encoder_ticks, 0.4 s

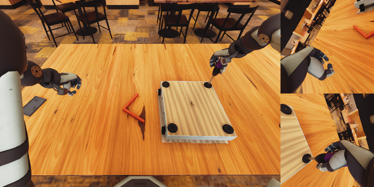R joints 141 42 37 80 51 -20 -70, 591 -359 190, -3 -18 -98, 96 26 -8, 44, tips 13 11 105, 18 68 105, 3 68 105, -11 68 102. L joints 152 -15 -44 120 -54 -5 -18, 474 269 162, 0 0 -100, -97 26 0, 4, tips 14 -27 91, 15 -51 91, 6 -36 62, -8 -34 55. Torso joints 587. Base. Head 0 50. Camera 130 -1 556, 64 0 -77, 0 -100 0
3648,2521,2472,2953,2624,1825,1256,44,13,11,105,18,68,105,3,68,105,-11,68,102,3772,1875,1547,3417,1434,1991,1843,4,14,-27,91,15,-51,91,6,-36,62,-8,-34,55,587,0,0,2048,2048,2616

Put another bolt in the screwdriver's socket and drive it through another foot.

3645,2522,2472,2954,2623,1826,1256,37,13,16,105,18,63,105,3,63,105,-11,63,102,3772,1875,1547,3416,1435,1990,1844,4,14,-27,91,15,-51,92,6,-36,61,-8,-34,55,587,0,0,2048,2048,2617
